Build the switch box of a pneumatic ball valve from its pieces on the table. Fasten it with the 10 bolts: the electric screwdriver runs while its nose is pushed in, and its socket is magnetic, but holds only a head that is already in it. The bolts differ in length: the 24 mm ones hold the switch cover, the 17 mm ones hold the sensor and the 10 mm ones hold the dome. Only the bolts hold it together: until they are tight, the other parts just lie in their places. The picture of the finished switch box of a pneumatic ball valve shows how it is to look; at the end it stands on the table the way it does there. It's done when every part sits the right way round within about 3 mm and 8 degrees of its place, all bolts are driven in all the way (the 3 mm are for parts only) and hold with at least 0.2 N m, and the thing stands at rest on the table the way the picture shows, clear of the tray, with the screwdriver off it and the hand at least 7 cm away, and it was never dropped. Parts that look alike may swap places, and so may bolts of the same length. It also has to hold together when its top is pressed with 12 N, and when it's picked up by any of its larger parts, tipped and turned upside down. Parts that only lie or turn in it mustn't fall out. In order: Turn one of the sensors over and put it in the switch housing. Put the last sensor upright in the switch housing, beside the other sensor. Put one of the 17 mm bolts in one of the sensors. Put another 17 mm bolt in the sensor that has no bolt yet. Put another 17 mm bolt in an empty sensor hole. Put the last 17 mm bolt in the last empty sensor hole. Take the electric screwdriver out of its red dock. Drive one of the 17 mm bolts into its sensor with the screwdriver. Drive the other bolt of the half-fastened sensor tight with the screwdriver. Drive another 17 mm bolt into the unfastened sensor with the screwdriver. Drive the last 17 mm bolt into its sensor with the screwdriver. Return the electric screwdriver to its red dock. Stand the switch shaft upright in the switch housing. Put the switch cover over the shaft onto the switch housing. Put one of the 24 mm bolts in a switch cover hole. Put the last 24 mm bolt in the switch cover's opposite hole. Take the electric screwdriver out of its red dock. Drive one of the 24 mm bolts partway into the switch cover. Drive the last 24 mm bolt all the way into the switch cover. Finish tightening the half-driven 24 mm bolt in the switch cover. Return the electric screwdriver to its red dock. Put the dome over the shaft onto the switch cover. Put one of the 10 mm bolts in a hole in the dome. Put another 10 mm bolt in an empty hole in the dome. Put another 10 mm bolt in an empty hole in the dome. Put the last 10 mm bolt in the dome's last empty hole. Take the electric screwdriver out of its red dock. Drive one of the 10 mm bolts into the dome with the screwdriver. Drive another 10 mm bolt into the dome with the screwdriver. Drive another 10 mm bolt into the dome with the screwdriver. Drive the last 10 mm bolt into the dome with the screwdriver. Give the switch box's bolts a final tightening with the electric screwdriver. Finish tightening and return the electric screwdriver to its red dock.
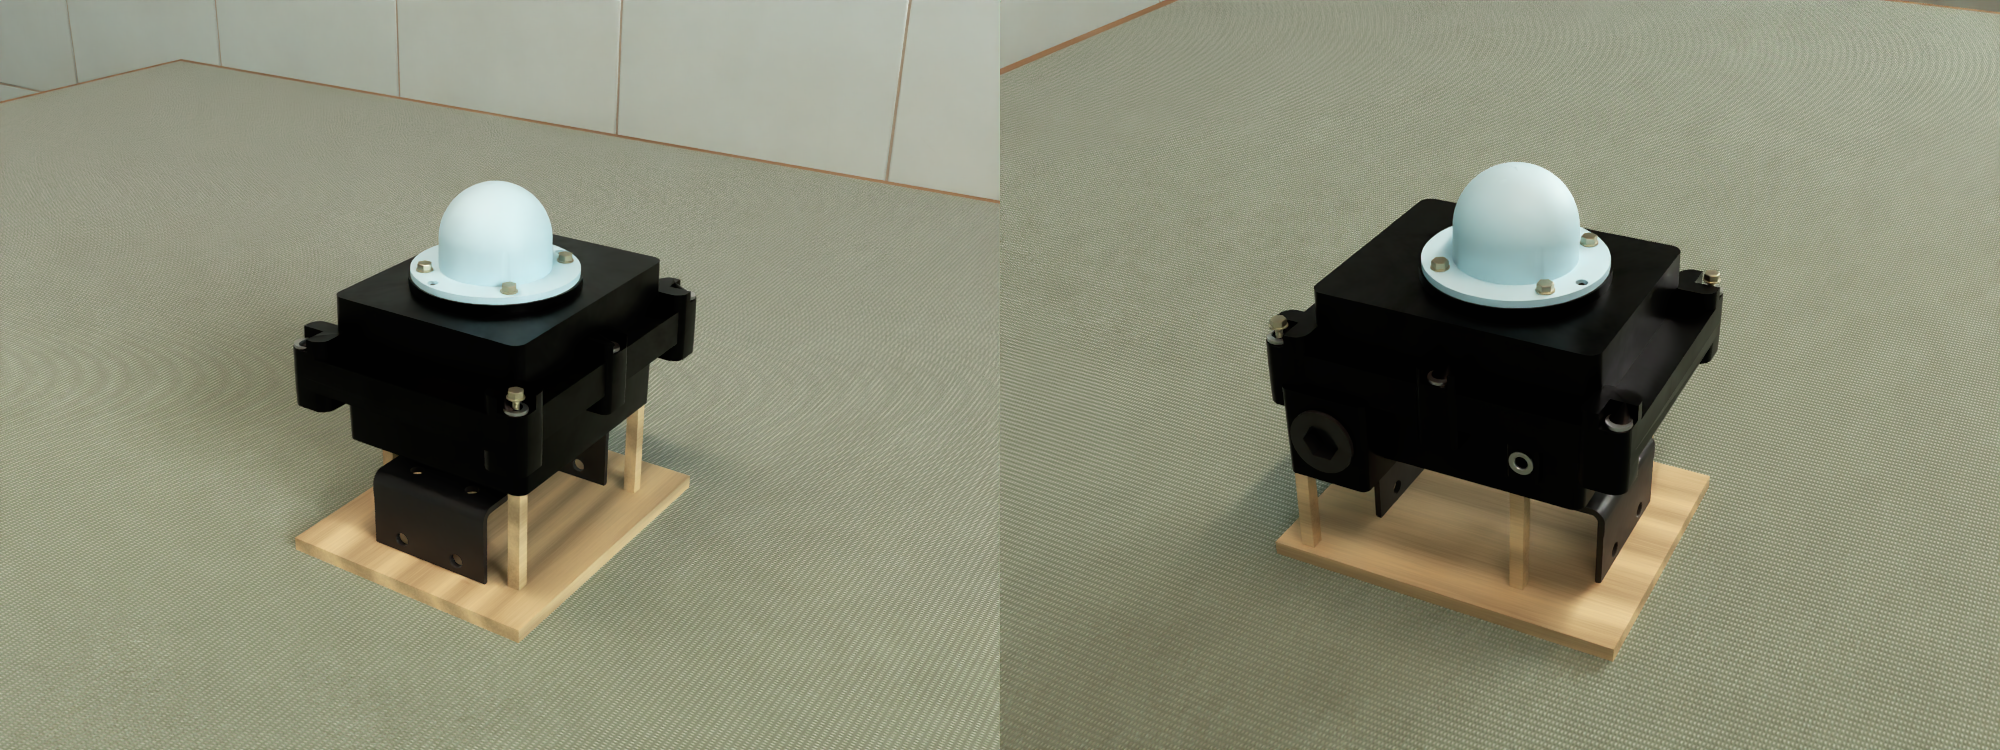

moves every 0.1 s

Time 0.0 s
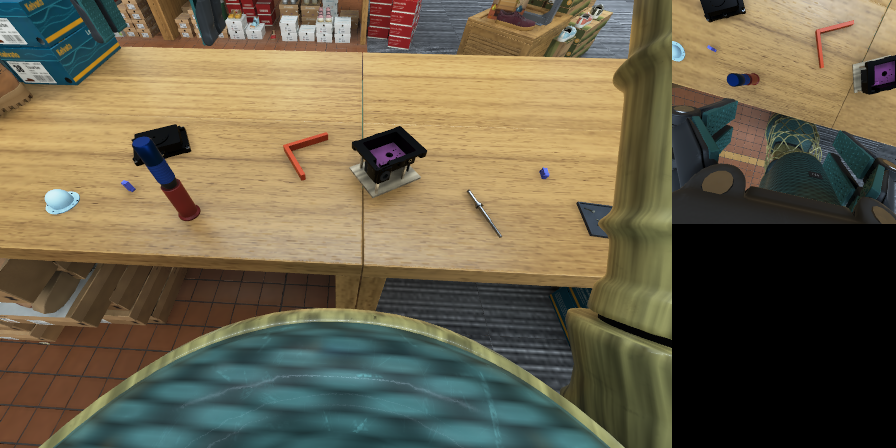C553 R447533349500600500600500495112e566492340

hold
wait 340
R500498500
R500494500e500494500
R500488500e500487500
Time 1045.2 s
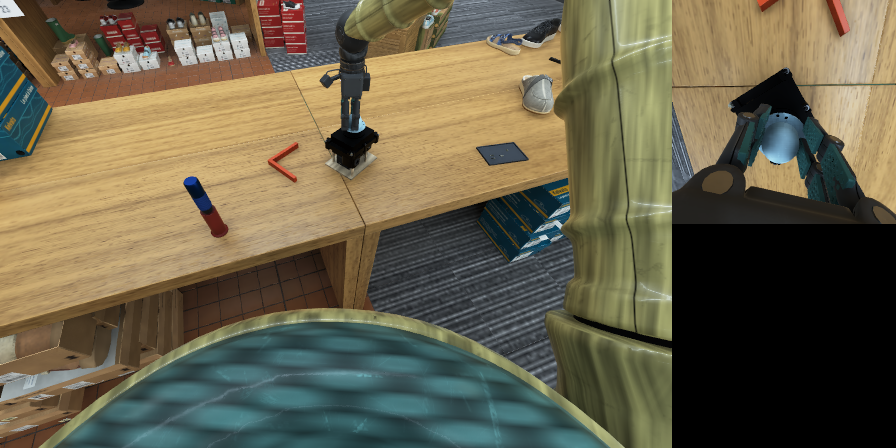C553 R508622443500600500498500600045e562507351

hold
R500500500
hold
hold
hold
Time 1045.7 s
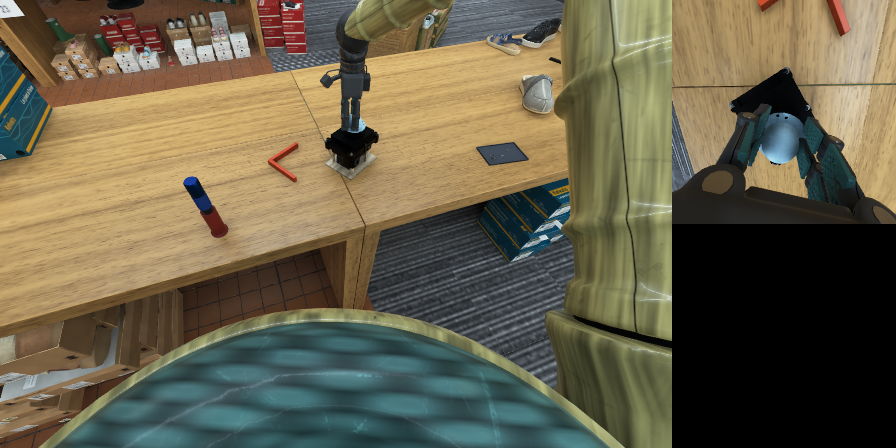C553 R509622442499600500498500600045e562507351

hold
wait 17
R499502500
R499506501
R499508501
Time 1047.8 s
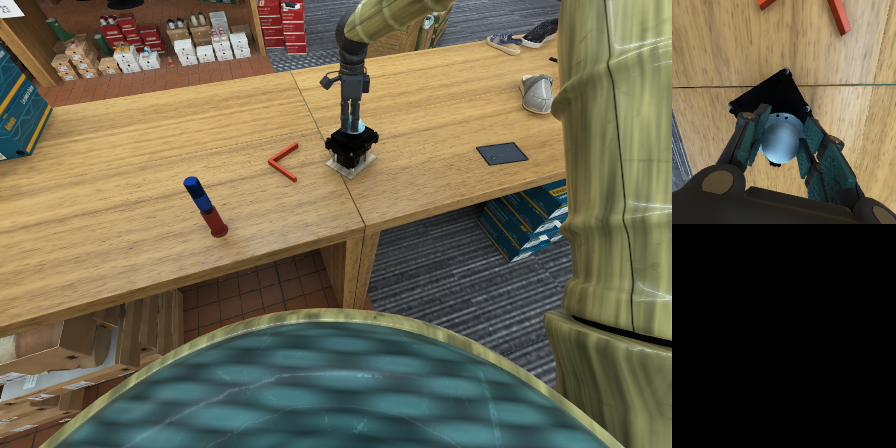C553 R508624443499600500498500600045e562508352

R500507500
hold
R500501500
hold
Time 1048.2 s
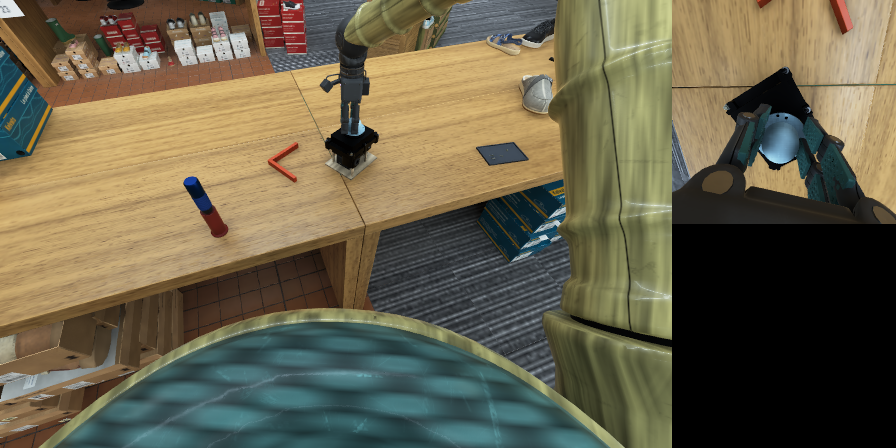C553 R508625443499600500498500600045e562509352

hold
hold
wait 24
R500501499
R501502499
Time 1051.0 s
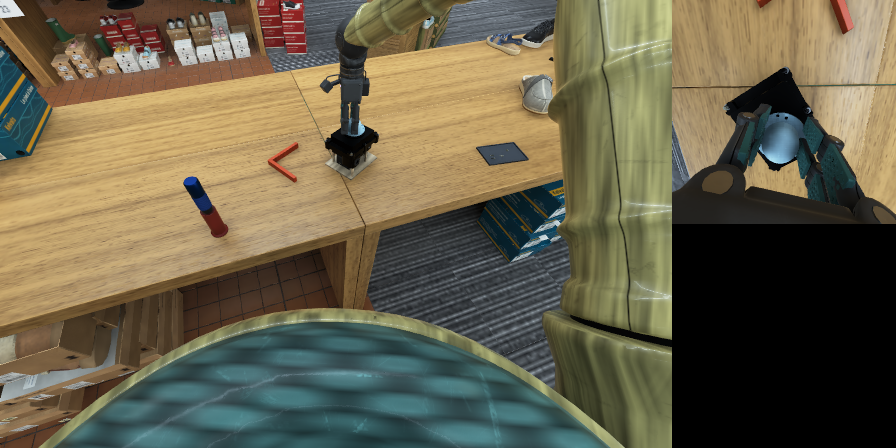C553 R508626443499600500498500600045e562509352

R501503499
hold
R500502500
R499502500
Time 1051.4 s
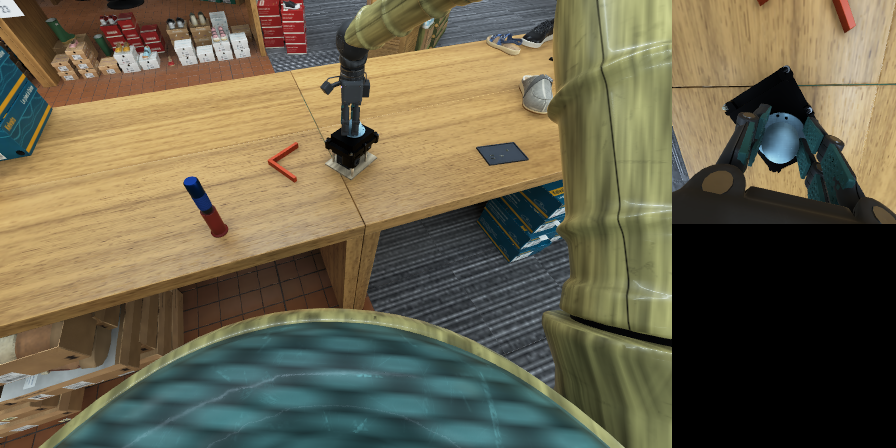C553 R509626443499600500498500600045e562509352

hold
hold
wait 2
R500501500500500500515
R500501500500500500513
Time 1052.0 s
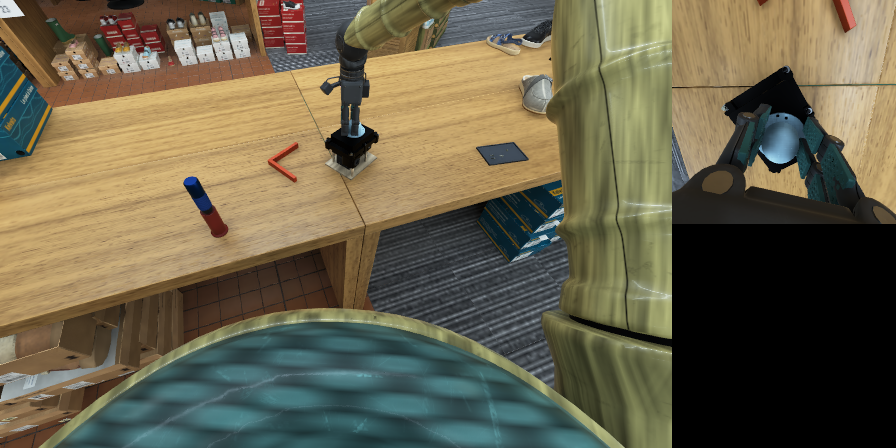C553 R509627443500600500498500600048e561509353

R500500500
hold
R500497500
R500492500
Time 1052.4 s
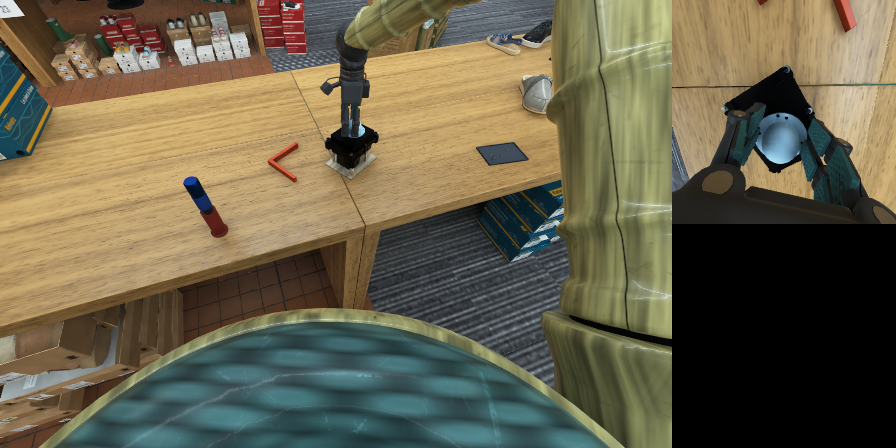C553 R509627443500600500498500600058e562509353

R500485500
R500478499
R500475499
R499479500
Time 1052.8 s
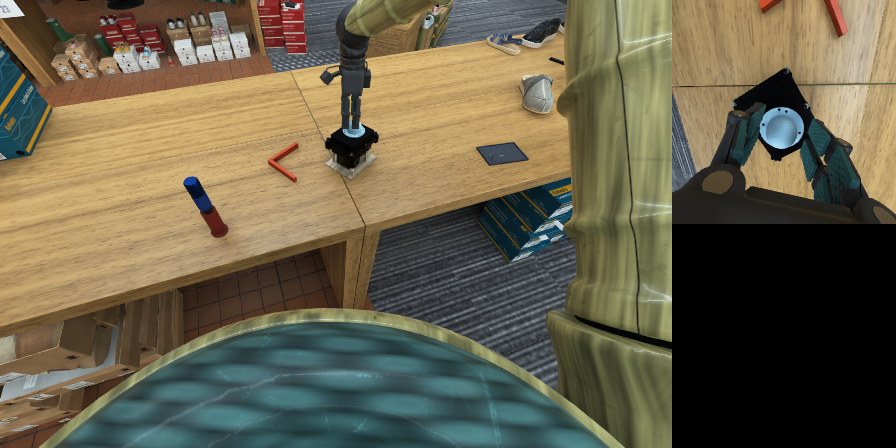C553 R509618443500600500498500600058e562505350

R499486500
R500494500
hold
hold
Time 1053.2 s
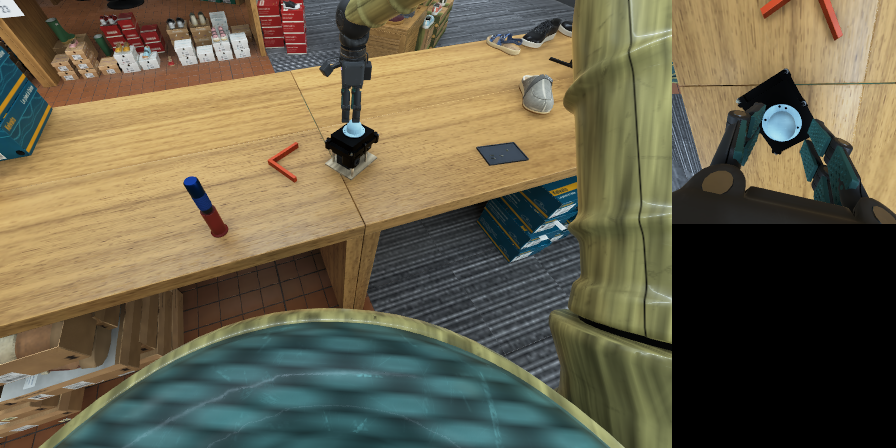C553 R509615443500600500498500600058e562503349

hold
hold
hold
hold
hold
R499499500
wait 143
R500499500500500500460
R500492500500500500460
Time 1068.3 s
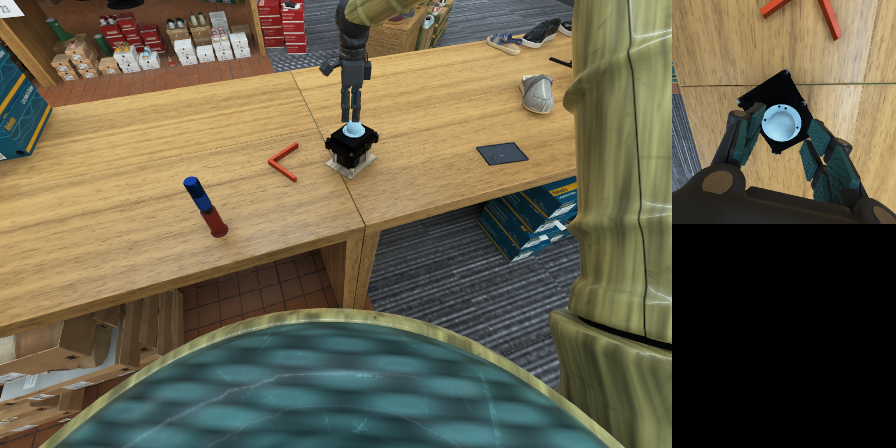C553 R509614443500600500498500600049e562503349

R499484499500500500460
R499476499500500500476
R500474499e504491494
R500480500
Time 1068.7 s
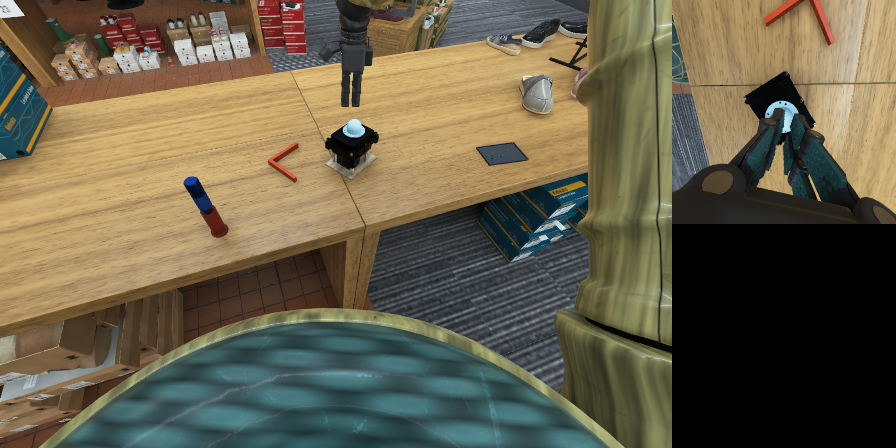C553 R508604443499600500499500600011e563500347

R501487500
R500493500
hold
hold
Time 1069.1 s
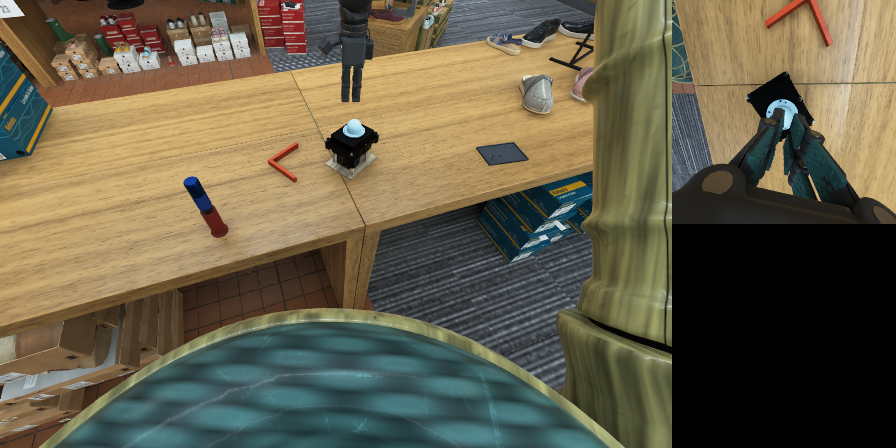C553 R508602443499600500498500600011e564498346

hold
hold
R502501500500501500500
R508503501500502502500
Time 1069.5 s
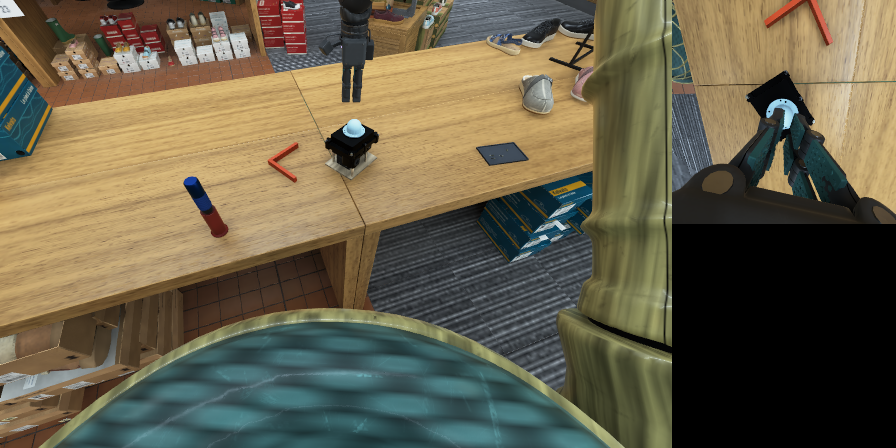C553 R509602443499600500499500600011e564498346

R518505504499503504500e510502500
R529508507498505506500e514502500
R537510508498507508500e520504500
R546513510498509509500e525505500
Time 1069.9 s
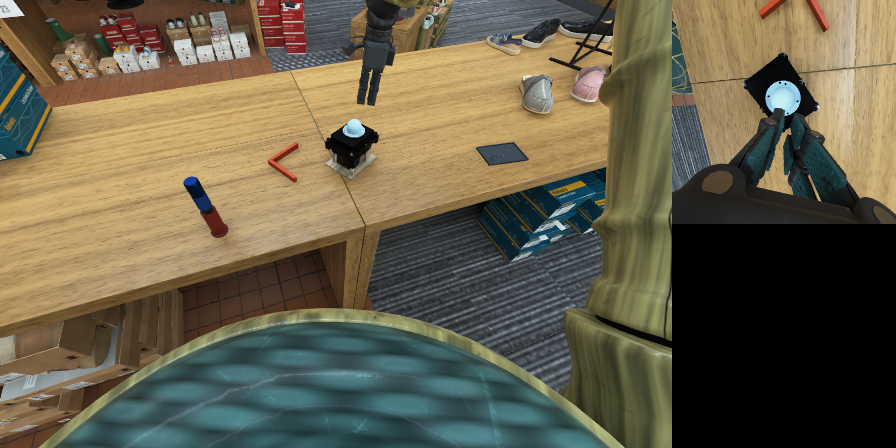C553 R523606446489599497508503600011e570499346

R556514511498511511500e529507499
R564515512499513512500e533507498
R571517513501515512500e536509497
R578518513502516512500e538510495
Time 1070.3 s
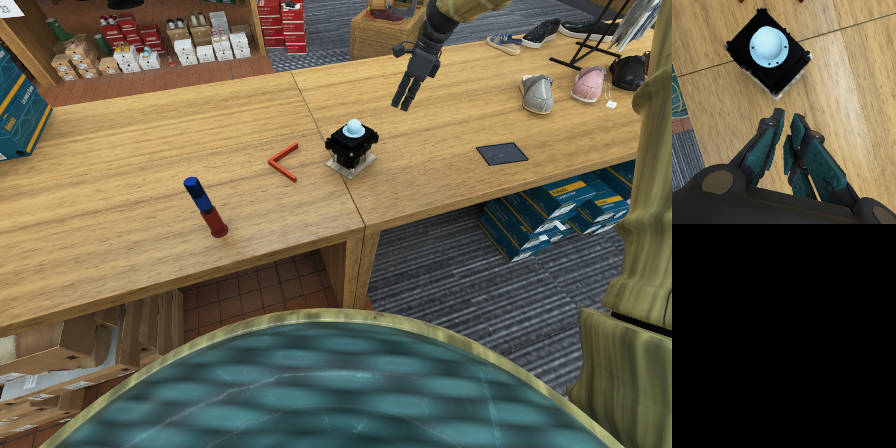C553 R551613451472596501527507596011e584503345

R583519511504517512500e538511494
R588519509505518511500e538510492
R591518506506518509500e538510491
R591517503507518507500e536510490
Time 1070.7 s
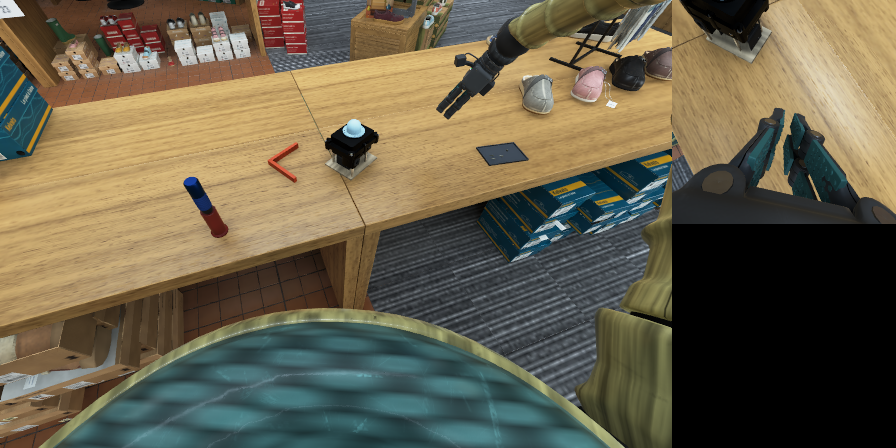C553 R589622455459590517550506586011e600508342

R589517499507518505500e533510489
R584515496506517504500e530510489
R575513493506515503500e526509490
R566512492506514501500e522507491
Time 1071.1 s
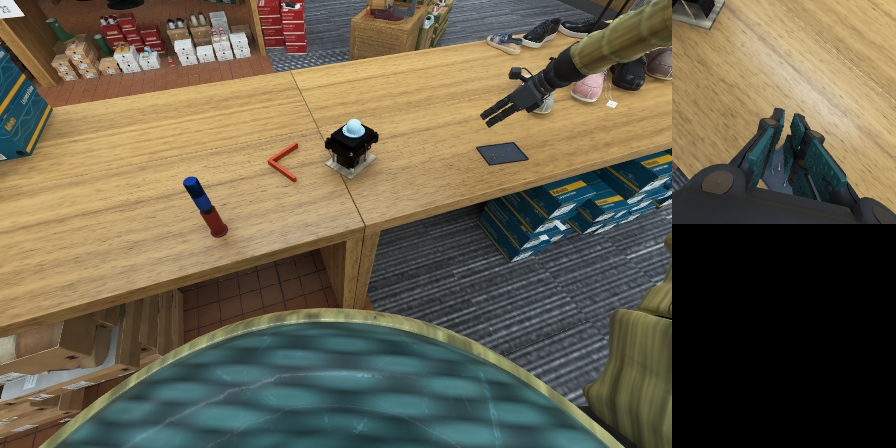C553 R625628453460585535569503572011e614513338

R555510491504512500500e517506492
R541507493503508500500e512504495
R526504495502505499500
R511501498501503499500
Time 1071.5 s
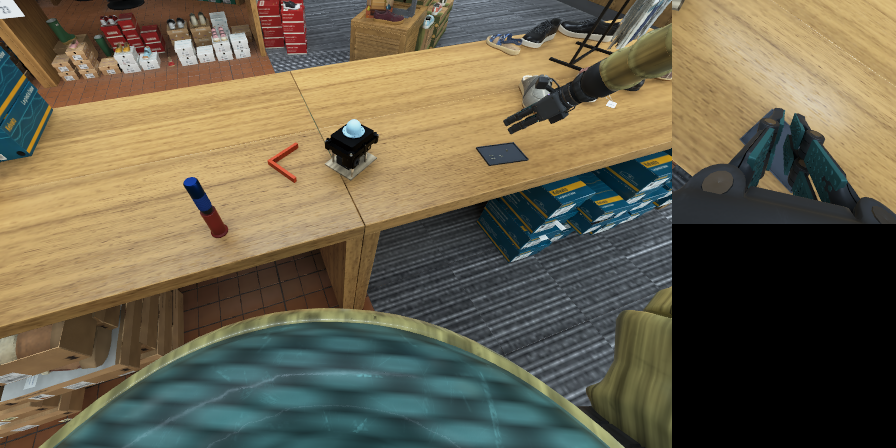C553 R641631450464583543577501564011e620516335

hold
hold
hold
hold
R500503499
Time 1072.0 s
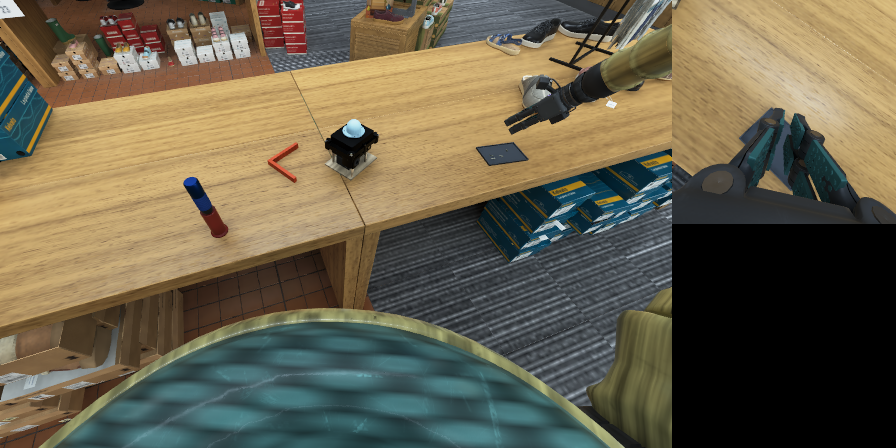C553 R641631450464583543577500564011e620515335

R500513499
R500524499
R499534499e504521507
R498537499
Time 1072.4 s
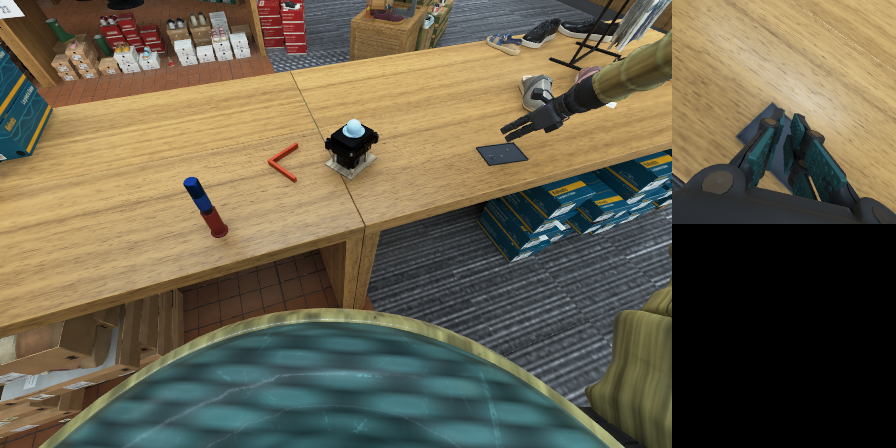C553 R641640450464583543577500564011e622521337

R498529499
R499517499
hold
R499501500
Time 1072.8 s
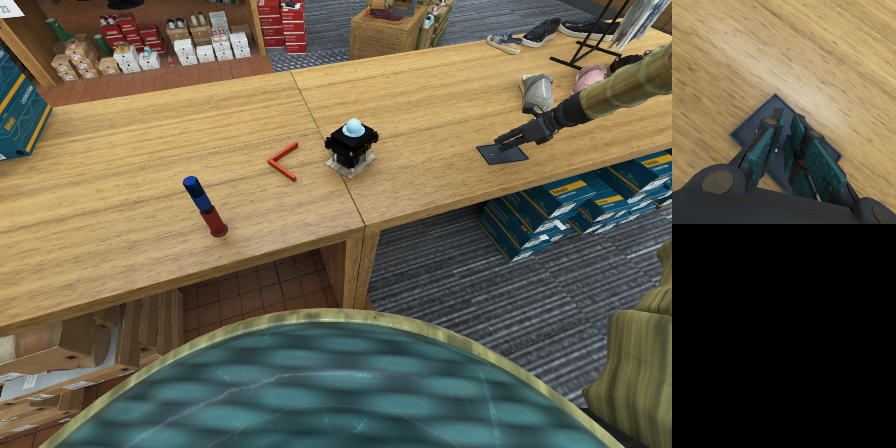C553 R641649450464583543577500564011e624526339

hold
hold
hold
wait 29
R501499499503500502500
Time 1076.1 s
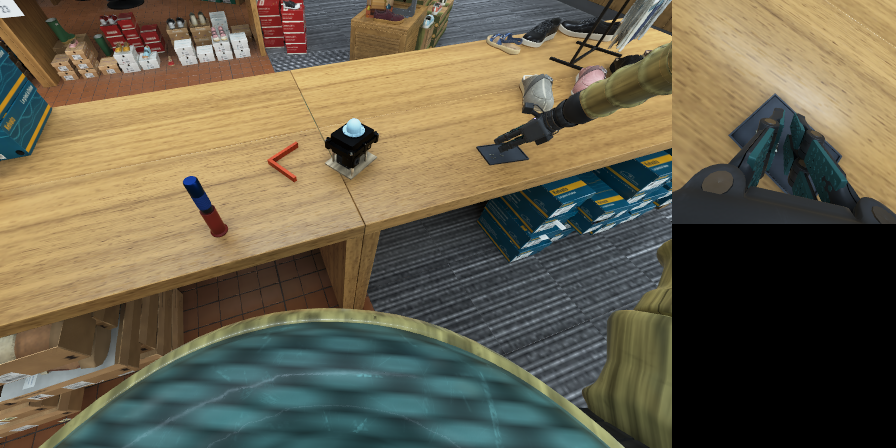C553 R641649450464583543577500564011e624526339

R502500497507501506500
R504502495511501509500
R504503495513501510500
R503502495514501511500e544524470
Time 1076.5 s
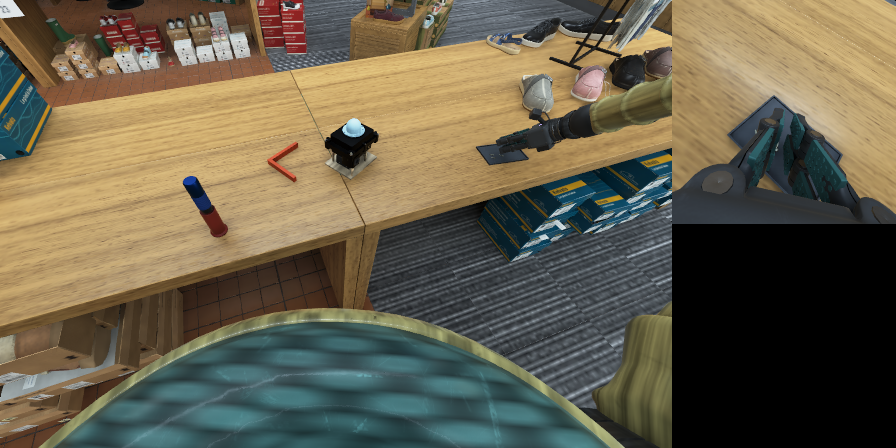C553 R642650449457574552578500563011e638532330

R503502495514501511500
R503504495514501511500
R504505495513501510500
R503506496509501507500
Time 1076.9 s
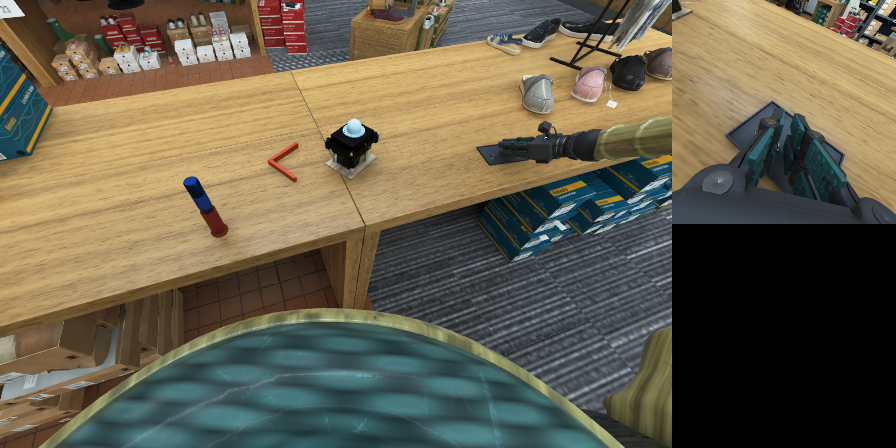C553 R643652447448553567579500562011e653544318

R501506498
R499504500
R498502500
hold
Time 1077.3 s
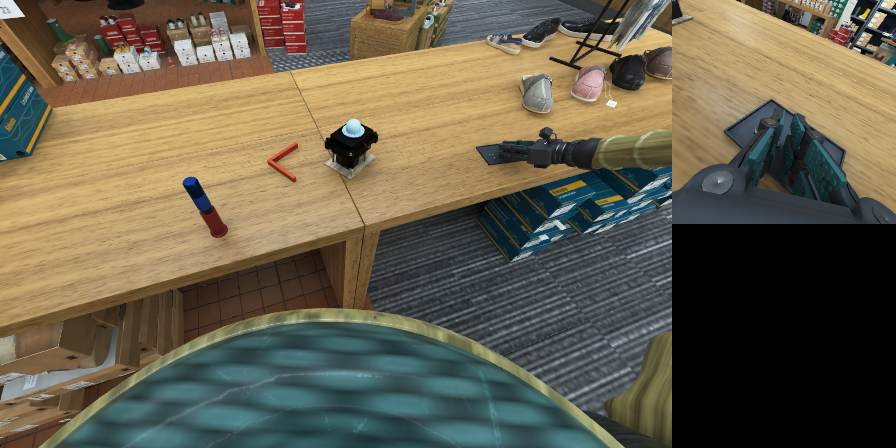C553 R644654446446549569579500561011e655548316

hold
hold
hold
hold
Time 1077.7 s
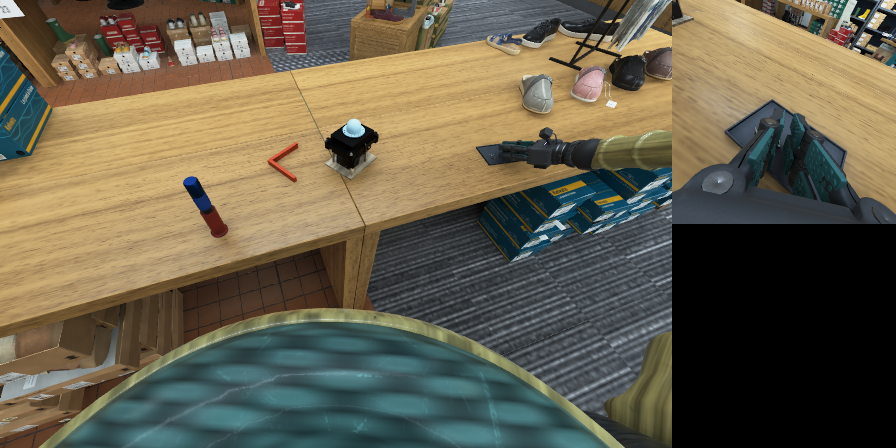C553 R644654446446549569579500561011e656549316

hold
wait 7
R500501500500500500494
hold
hold
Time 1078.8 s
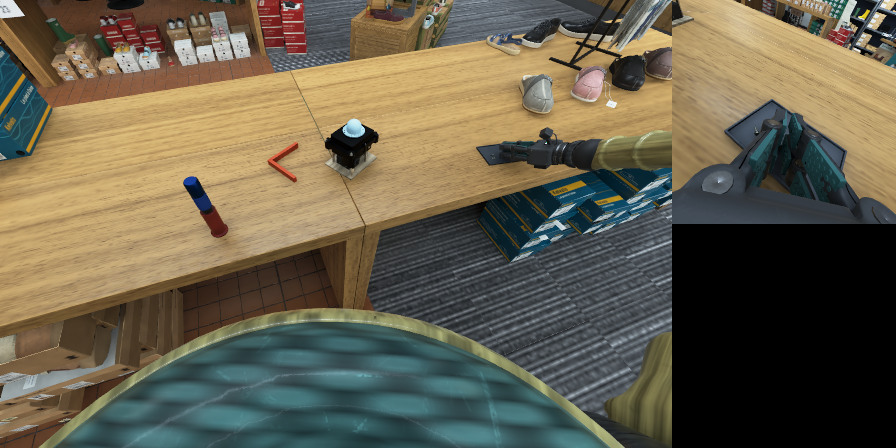C553 R644654446446548569579500561006e656549316

R499497500
R499493500
R499490500
R499491500
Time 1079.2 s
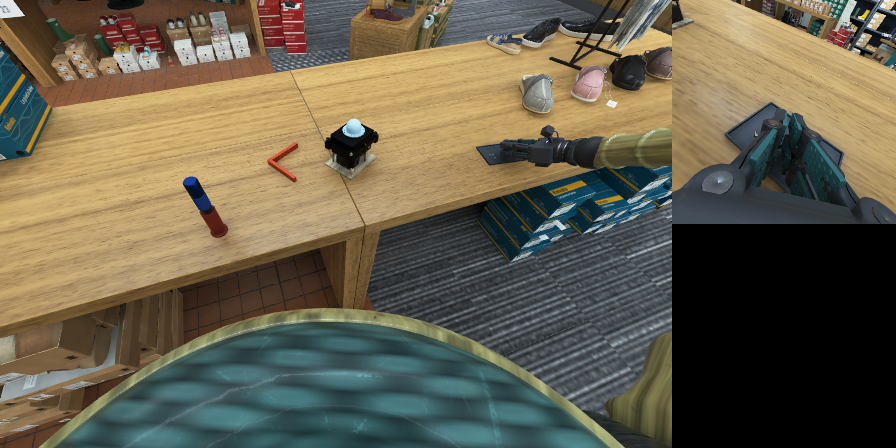C553 R644652446446548569579500561006e656547315

R499494500
hold
hold
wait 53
R496498500500499499500
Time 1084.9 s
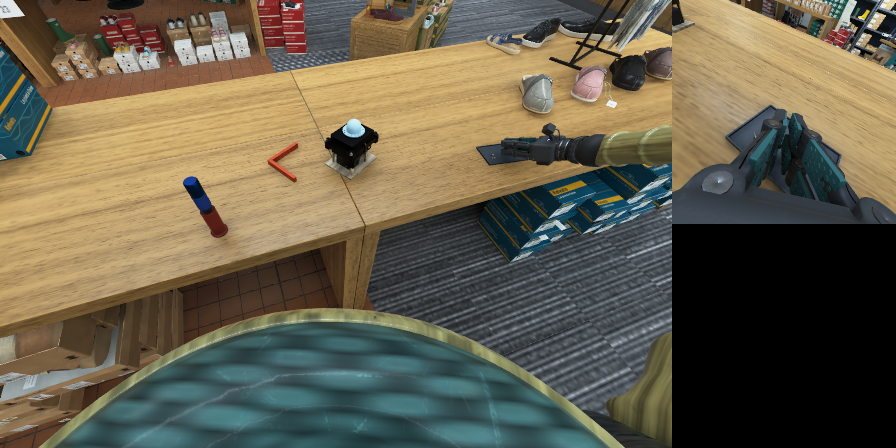C553 R644651446446549569579500561006e656546315

R487496500498493498500
R476493500495486496500
R462489500493479493500e466477532
R452486499492475490500
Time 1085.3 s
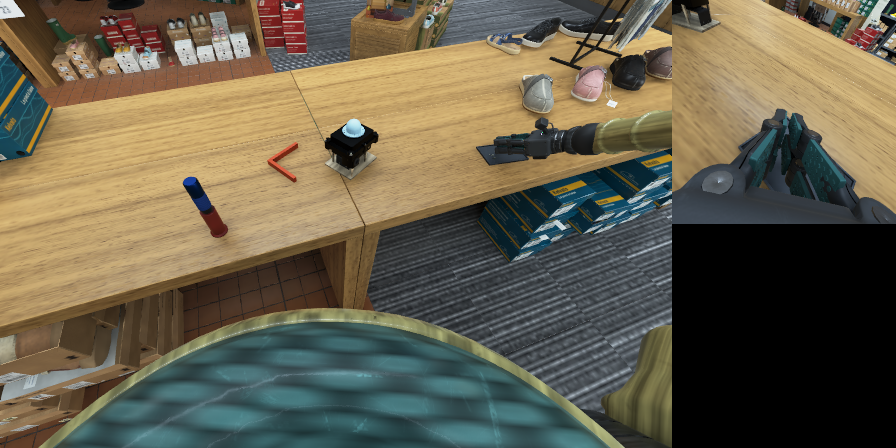C553 R637649446439554559570500572006e647541323

R448482499493472489500
R448482498493472488500e451478535
R449483497494472488500
R448482497495471487500
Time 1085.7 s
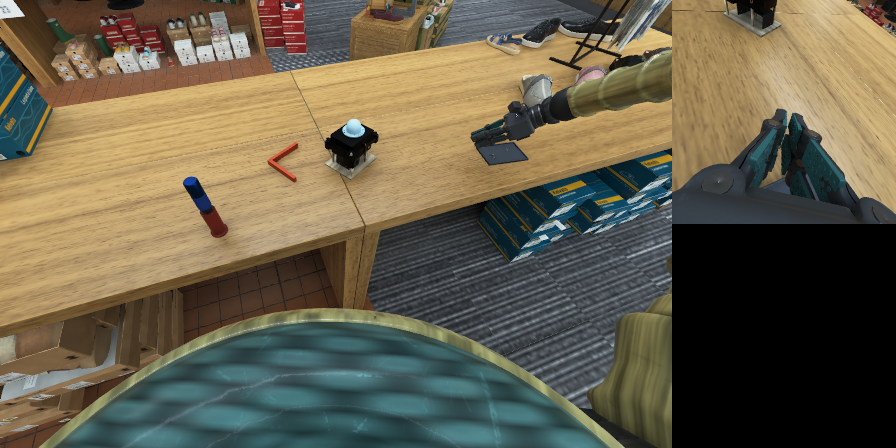C553 R613641445433570522531499595006e628531337

R448482496497471487500e448479526
R446481495498472487500
R446482495500472487500
R446482495501472487500
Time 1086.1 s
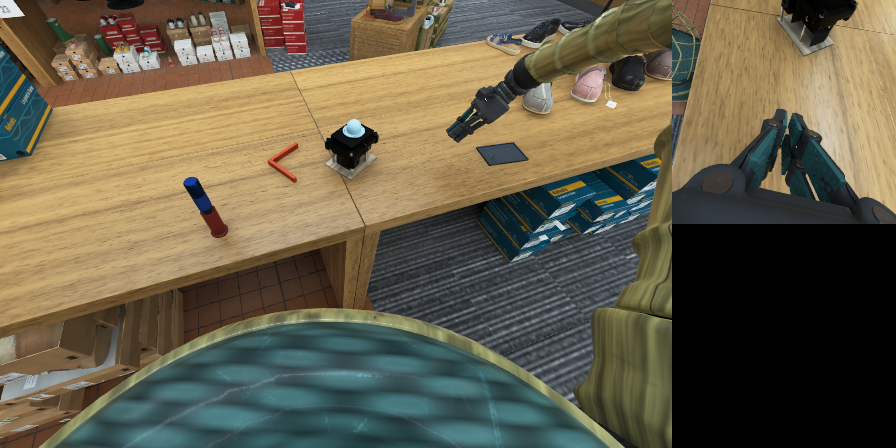C553 R591634443444583495490499600006e607521346

R447483494502472487500
R448484494504472488500e446476508
R450483493505472488500
R450483491506472488500
